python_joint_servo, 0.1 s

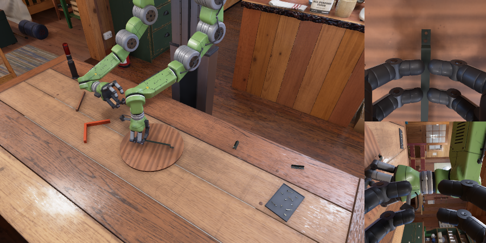R joints 15 -6 43 31 133 -131 -65, 452 -46 946, 1 100 1, 0 -1 100, 26, tips 18 -21 131, 18 21 131, -18 21 131, -18 -20 131. L joints -14 -7 54 36 27 -96 62, 503 97 787, 4 1 -100, -95 -32 -4, 3, tips 18 10 130, 18 -9 128, -18 -10 129, -18 10 130. Torso joints 785. Base. Camera 1108 758 1710, -61 -42 -68, -56 83 0
right.servo_j([0.262, -0.109, 0.752, 0.547, 2.314, -2.279, -1.131])
right.gripper.move(0.026)
right.move_thumb(0.018, -0.021, 0.131)
right.move_index(0.018, 0.021, 0.131)
right.move_middle(-0.018, 0.021, 0.131)
right.move_ring(-0.018, -0.020, 0.131)
left.servo_j([-0.250, -0.125, 0.937, 0.626, 0.479, -1.681, 1.085])
left.gripper.move(0.003)
left.move_thumb(0.018, 0.010, 0.130)
left.move_index(0.018, -0.009, 0.128)
left.move_middle(-0.018, -0.010, 0.129)
left.move_ring(-0.018, 0.010, 0.130)
torso.move(0.785)
base.move(0.000, 0.000, 0.000)

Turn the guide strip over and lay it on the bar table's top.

right.move_index(0.018, 0.020, 0.131)
right.move_middle(-0.018, 0.020, 0.131)
right.move_ring(-0.018, -0.021, 0.131)
left.gripper.move(0.002)
left.move_index(0.018, -0.009, 0.129)
left.move_middle(-0.018, -0.008, 0.128)
left.move_ring(-0.018, 0.008, 0.128)
